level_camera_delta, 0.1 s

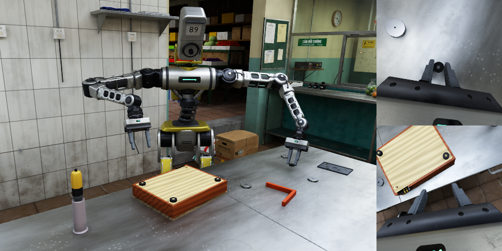R -199 415 1246, 23 86 -45, -89 0 -45, 61. L 543 552 1434, -30 87 -40, -80 0 60, 26. Base. Camera 587, 0 25 97, 100 -2 0

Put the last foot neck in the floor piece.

R500500500 L463484489501504501475 B500500500
